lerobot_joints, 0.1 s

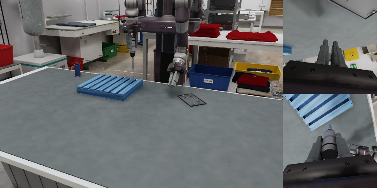R joints -21 25 29 90 0 35 -49, 439 -47 278, 0 0 -100, -94 35 0, 33. L joints 2 55 50 94 -3 -64 -27, 441 189 85, 71 -3 -70, 34 89 31, 12. Torso joints 832. Base. Camera 1628 515 532, -85 -36 -38, -39 92 0
{"right_j1.pos": -20.6, "right_j2.pos": 25.2, "right_j3.pos": 29.2, "right_j4.pos": 90.4, "right_j5.pos": 0.1, "right_j6.pos": 35.1, "right_j7.pos": -49.1, "right_grip.pos": 35, "left_j1.pos": 1.8, "left_j2.pos": 55.4, "left_j3.pos": 49.6, "left_j4.pos": 93.7, "left_j5.pos": -3.0, "left_j6.pos": -63.9, "left_j7.pos": -27.0, "left_grip.pos": 13, "t1.pos": 831.9, "forward.pos": 0.0, "left.pos": 0.0, "turn_left.pos": 0.0}

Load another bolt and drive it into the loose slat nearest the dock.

{"right_j1.pos": -16.8, "right_j2.pos": 20.2, "right_j3.pos": 33.0, "right_j4.pos": 97.7, "right_j5.pos": -1.1, "right_j6.pos": 29.4, "right_j7.pos": -54.9, "right_grip.pos": 0, "left_j1.pos": 5.6, "left_j2.pos": 53.2, "left_j3.pos": 43.3, "left_j4.pos": 94.8, "left_j5.pos": -2.3, "left_j6.pos": -43.9, "left_j7.pos": -34.3, "left_grip.pos": 13, "t1.pos": 832.0, "forward.pos": 0.0, "left.pos": 0.0, "turn_left.pos": 0.0}
